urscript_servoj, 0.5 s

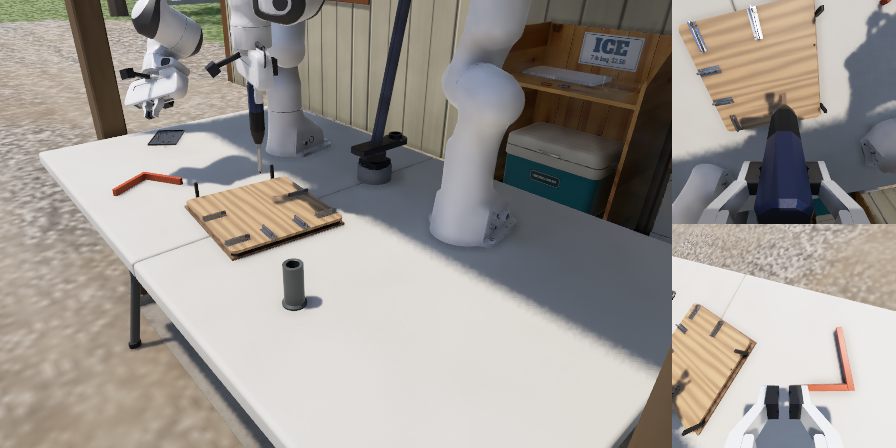R joints -22 -11 18 157 90 35 -103, 493 -348 205, 50 51 -70, 44 -85 -30, 8. L joints 32 -5 23 131 3 53 37, 345 -54 288, 0 -1 -100, -29 -96 1, 33. Camera 946 966 587, -56 -67 -48, -77 64 0
servoj([-0.3831, -0.1986, 0.3207, 2.7325, 1.5760, 0.6193, -1.7911]) # right
rq_move(231) # right
servoj([0.5668, -0.0940, 0.3936, 2.2937, 0.0546, 0.9224, 0.6394]) # left
rq_move(148) # left

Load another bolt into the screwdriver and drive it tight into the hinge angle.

servoj([-0.4547, -0.2761, 0.3210, 2.7804, 1.2646, 0.4966, -1.2543]) # right
rq_move(199) # right
servoj([0.6203, -0.2104, 0.4216, 2.5299, 0.1289, 0.8048, 0.5655]) # left
rq_move(255) # left
